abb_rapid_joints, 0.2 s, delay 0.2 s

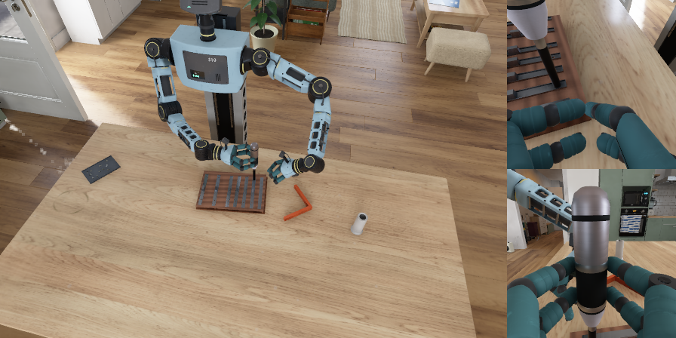R joints 29 -10 -49 69 101 -41 7, 418 282 165, -1 100 1, 100 1 0, 26, tips 18 -21 131, 19 21 130, -19 21 130, -19 -21 130. L joints 55 77 -86 77 144 -79 -30, 377 348 55, -13 -81 -57, -99 16 0, 0, tips 1 -1 132, 19 -13 105, -19 -13 106, -19 13 106. Torso joints 661. Base. Camera 1275 487 1166, -62 -15 -77, -23 97 -1
T_ROB_R: MoveAbsJ [29.0,-9.9,-49.5,68.8,100.6,-40.8,6.9], vmax, fine, tool0;
T_ROB_R: g_MoveTo 25.6;
T_ROB_R: Set_thumb [18.3,-20.9,130.6];
T_ROB_R: Set_index [18.6,20.9,130.2];
T_ROB_R: Set_middle [-18.6,21.0,130.3];
T_ROB_R: Set_ring [-18.6,-20.8,130.2];
T_ROB_L: MoveAbsJ [55.3,77.1,-86.2,77.2,144.4,-79.4,-30.5], vmax, fine, tool0;
T_ROB_L: g_MoveTo 0.0;
T_ROB_L: Set_thumb [1.2,-0.6,132.2];
T_ROB_L: Set_index [18.6,-12.8,105.3];
T_ROB_L: Set_middle [-18.6,-12.6,105.8];
T_ROB_L: Set_ring [-18.6,12.7,105.9];
Set_torso [660.8];
Set_base [0.0,0.0,0.0];

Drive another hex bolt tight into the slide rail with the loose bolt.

T_ROB_R: MoveAbsJ [25.5,-7.8,-51.4,74.9,97.5,-38.8,0.4], vmax, fine, tool0;
T_ROB_R: g_MoveTo 11.1;
T_ROB_R: Set_thumb [18.4,-1.0,122.7];
T_ROB_R: Set_index [18.6,-10.0,115.2];
T_ROB_R: Set_middle [-17.6,-11.2,114.3];
T_ROB_R: Set_ring [-17.6,11.1,114.2];
T_ROB_L: MoveAbsJ [55.3,77.1,-86.2,77.3,144.3,-79.4,-30.5], vmax, fine, tool0;
T_ROB_L: Set_thumb [1.2,-0.9,131.8];
T_ROB_L: Set_index [18.6,-12.9,105.2];
T_ROB_L: Set_middle [-18.6,-12.7,105.8];
T_ROB_L: Set_ring [-18.6,12.9,105.9];
Set_base [0.1,0.1,0.0];
